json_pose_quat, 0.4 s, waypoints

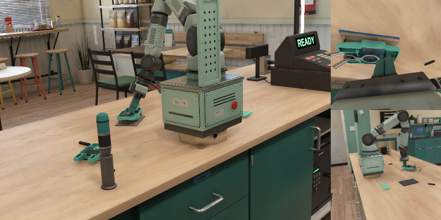R 387 25 64, 24 37 -90, -81 59 2, 6. Camera -1038 1251 552, 68 -69 -26, -72 -69 -5
{"arm": {"position": [0.387, 0.025, 0.064], "rotation": [0.197, -0.441, 0.868, 0.114], "gripper": 0.006}}

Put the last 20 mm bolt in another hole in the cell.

{"arm": {"position": [0.386, 0.025, 0.061], "gripper": 0.000}}
